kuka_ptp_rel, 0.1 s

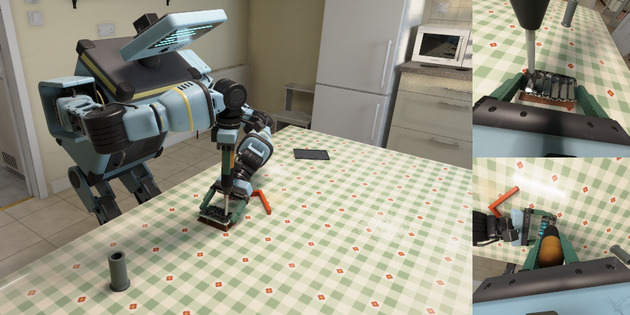R joints 128 23 -83 89 -84 101 37, 536 -93 963, -1 -1 -100, 50 -87 0, 34. L joints 90 26 -79 96 -88 35 -36, 496 -82 791, 5 -86 -51, -100 -5 0, 104. Torso joints 343. Base. Camera 1109 -866 1429, -52 74 -41, 81 59 3

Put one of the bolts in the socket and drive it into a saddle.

R: PTP_REL {A1 -0.01, A2 -0.08, A3 -0.02, A4 -0.17, A5 -0.03, A6 -0.01, A7 -0.09}
R: GRIP(0.0)
L: GRIP(98.6)
